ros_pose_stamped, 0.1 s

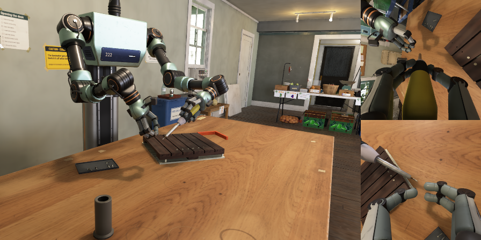R 613 -142 909, 31 47 -83, 54 -81 -25, 11, tips 0 -15 129, 12 14 130, -12 13 131. L 620 0 962, -3 -84 -55, -30 53 -80, 23, tips 0 20 145, 12 -18 146, -12 -21 146. Base. Camera 1333 -724 1168, -70 68 -21, 69 72 5
right_pose: {position: {x: 0.6134, y: -0.1422, z: 0.9092}, orientation: {x: -0.924, y: -0.243, z: -0.221, w: 0.194}}
right_gripper: {position: 0.0110}
right_thumb: {thumb_x: 0.0000, thumb_y: -0.0146, thumb_z: 0.1294}
right_index: {index_x: 0.0115, index_y: 0.0136, index_z: 0.1304}
right_middle: {middle_x: -0.0115, middle_y: 0.0135, middle_z: 0.1308}
left_pose: {position: {x: 0.6204, y: -0.0004, z: 0.9615}, orientation: {x: 0.125, y: -0.870, z: 0.469, w: 0.083}}
left_gripper: {position: 0.0229}
left_thumb: {thumb_x: 0.0000, thumb_y: 0.0203, thumb_z: 0.1453}
left_index: {index_x: 0.0115, index_y: -0.0179, index_z: 0.1462}
left_middle: {middle_x: -0.0115, middle_y: -0.0215, middle_z: 0.1460}
base: {forward: 0.0000, left: 0.0000, turn_left: 0.000}

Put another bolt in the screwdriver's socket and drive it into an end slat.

right_pose: {position: {x: 0.6008, y: -0.1560, z: 0.9115}, orientation: {x: -0.895, y: -0.348, z: -0.227, w: 0.160}}
right_gripper: {position: 0.0085}
right_thumb: {thumb_x: 0.0000, thumb_y: -0.0116, thumb_z: 0.1274}
right_index: {index_x: 0.0115, index_y: 0.0115, index_z: 0.1294}
right_middle: {middle_x: -0.0115, middle_y: 0.0105, middle_z: 0.1293}
left_pose: {position: {x: 0.6215, y: 0.0441, z: 0.9641}, orientation: {x: 0.087, y: -0.909, z: 0.404, w: 0.058}}
left_gripper: {position: 0.0083}
left_thumb: {thumb_x: 0.0000, thumb_y: -0.0018, thumb_z: 0.1360}
left_index: {index_x: 0.0115, index_y: -0.0025, index_z: 0.1403}
left_middle: {middle_x: -0.0115, middle_y: -0.0050, middle_z: 0.1403}
base: {forward: 0.0000, left: 0.0001, turn_left: 0.000}
